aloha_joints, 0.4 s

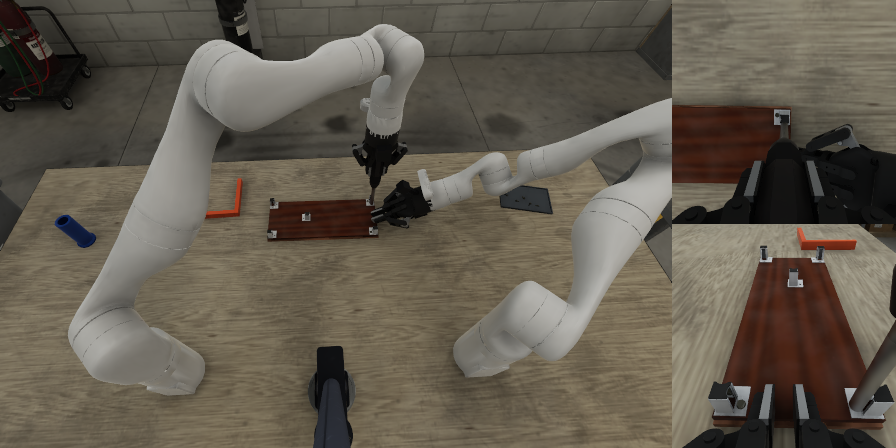R joints -46 74 -47 114 -24 27 133, 440 -158 37, 0 87 -50, 100 0 0, 13. L joints 45 51 -9 53 9 75 -52, 493 -140 176, 4 0 -100, 0 -100 0, 28. Camera -90 -4 813, 55 -3 -84, -5 -100 0
[0.779, 0.885, -0.151, 0.917, 0.152, 1.316, -0.910, 0.33, -0.806, 1.287, -0.824, 1.991, -0.426, 0.472, 2.319, 0.15]

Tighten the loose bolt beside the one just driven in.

[0.779, 0.890, -0.149, 0.935, 0.155, 1.298, -0.913, 0.01, -0.802, 1.288, -0.820, 1.991, -0.425, 0.466, 2.318, 0.15]
